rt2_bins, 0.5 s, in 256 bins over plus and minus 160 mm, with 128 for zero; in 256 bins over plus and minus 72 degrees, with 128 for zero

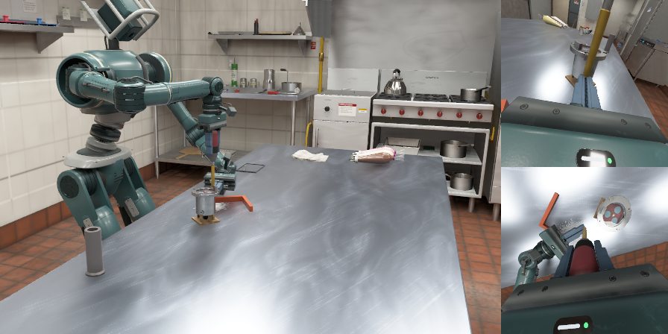R 462 -105 218, 2 -1 -100, -12 -99 1, 36. L 460 -96 69, 14 -98 -12, -99 -14 1, 2. Base. Camera 1095 -1598 553, -31 92 -24, 95 32 1

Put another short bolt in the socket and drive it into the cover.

0 128 128 123 128 128 128 255 128 128 128 128 128 128 247 128 128 128
